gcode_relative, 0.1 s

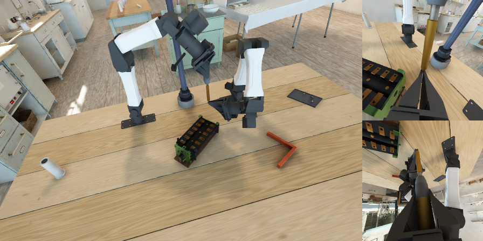R 186 68 284, 20 63 -75, -95 32 1, 30. L 195 85 129, -56 -76 -33, -79 61 -5, 3. Camera 820 -148 682, -70 9 -70, 23 97 -11

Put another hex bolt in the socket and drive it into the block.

T1 G91 G1 X0.4 Y1.6 Z-0.7 A-0.6 B0.2 C0.0 S24.9
T2 G91 G1 X-0.1 Y0.2 Z-0.7 A0.1 B-0.1 C-0.1 S0.0
